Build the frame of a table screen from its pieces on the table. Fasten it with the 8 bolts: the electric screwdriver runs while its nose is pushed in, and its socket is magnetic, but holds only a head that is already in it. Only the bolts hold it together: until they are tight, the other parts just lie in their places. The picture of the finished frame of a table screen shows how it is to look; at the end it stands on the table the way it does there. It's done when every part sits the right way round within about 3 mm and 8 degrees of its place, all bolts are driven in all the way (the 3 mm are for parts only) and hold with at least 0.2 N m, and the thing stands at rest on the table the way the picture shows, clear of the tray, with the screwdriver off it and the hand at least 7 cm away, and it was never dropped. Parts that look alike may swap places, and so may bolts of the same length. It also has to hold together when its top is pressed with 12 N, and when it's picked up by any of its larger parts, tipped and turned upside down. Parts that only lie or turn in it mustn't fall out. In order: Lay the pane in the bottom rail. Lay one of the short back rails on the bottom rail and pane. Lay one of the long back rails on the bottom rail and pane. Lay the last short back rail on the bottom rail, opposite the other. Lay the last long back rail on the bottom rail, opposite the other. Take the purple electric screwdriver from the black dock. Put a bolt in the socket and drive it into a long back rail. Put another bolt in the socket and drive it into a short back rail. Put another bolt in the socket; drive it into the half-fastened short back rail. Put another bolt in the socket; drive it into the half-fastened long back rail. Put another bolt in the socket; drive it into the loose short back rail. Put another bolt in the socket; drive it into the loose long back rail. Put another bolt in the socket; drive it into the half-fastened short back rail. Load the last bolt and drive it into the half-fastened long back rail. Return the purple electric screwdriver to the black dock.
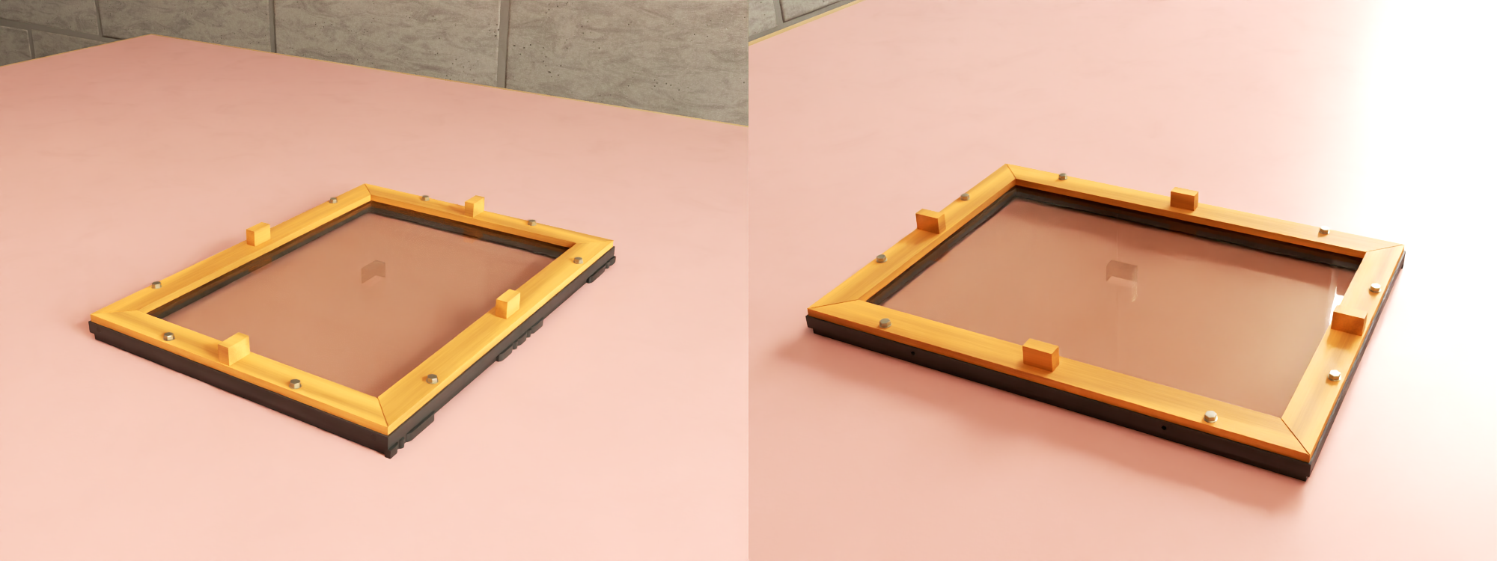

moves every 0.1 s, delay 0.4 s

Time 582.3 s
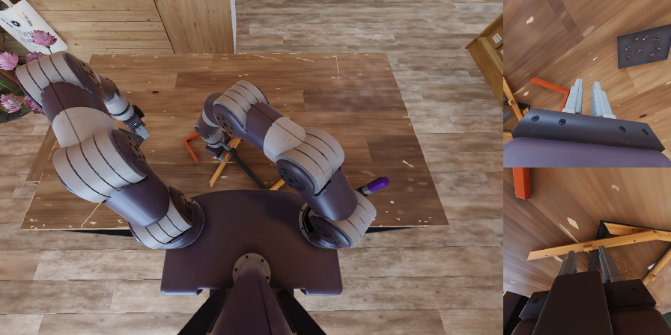C568 R473692345513599504548490587044e497579314 L395670356501600500428500569020e423564314 E500568

R502507499
R502506499
R502503500
R501501500
hold
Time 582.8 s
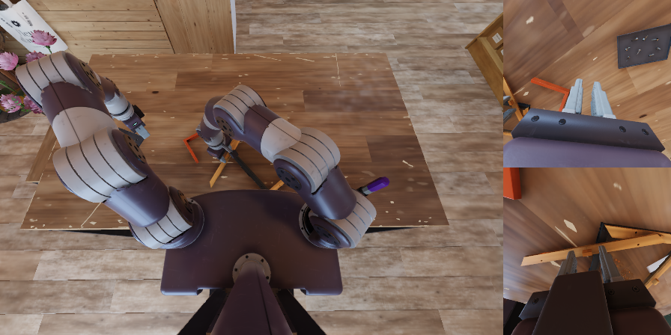C568 R474697345514599505548489587044e496583315 L395670356501600500428500569020e423564314 E500568

hold
R501500499500500501460
R501500499500500501460
R501499499500500500465
hold
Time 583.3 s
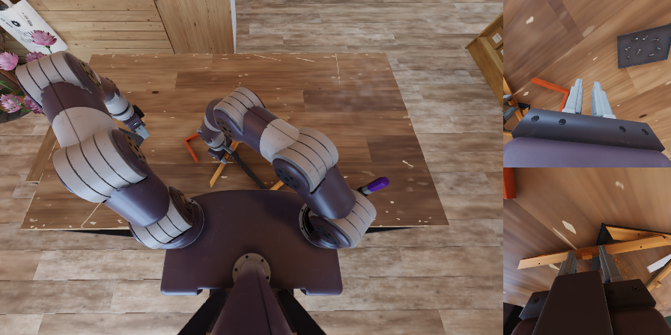C568 R474699345514599505548489587044e496585315 L395670356501600500428500569020e423564314 E500568

hold
hold
hold
hold
hold
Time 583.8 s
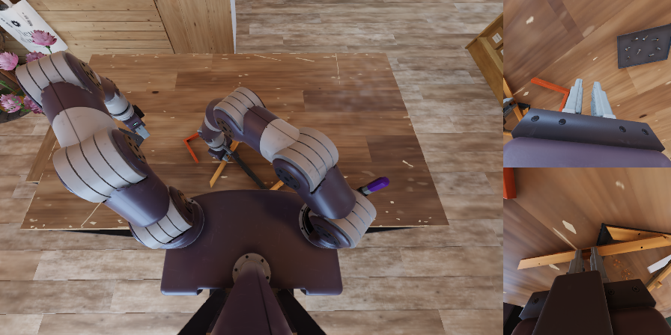C568 R474699345513599505548489587017e496585315 L395670356501600500428500569020e423564314 E500568

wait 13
R501497499
R501493499
R501486499
R502480499500501500500
R503477498500504500500
R505475497500508500500
R507476495501515501500
R509479494501522501500
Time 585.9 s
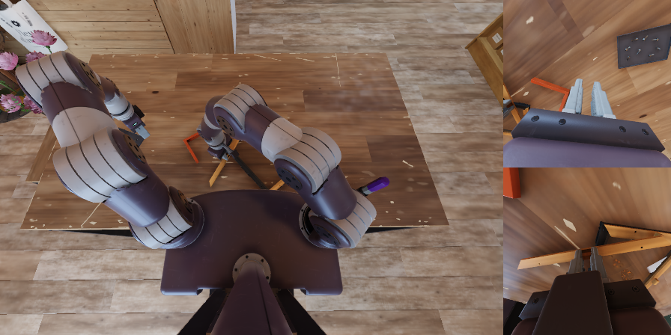C568 R474695345513599505548489587017e497582315 L395670356501600500428501569020e423564314 E500568

R511482492501527502500
R513486491501530502500
R514490491501531502500
R514492491501532502500
R514494490502532502500
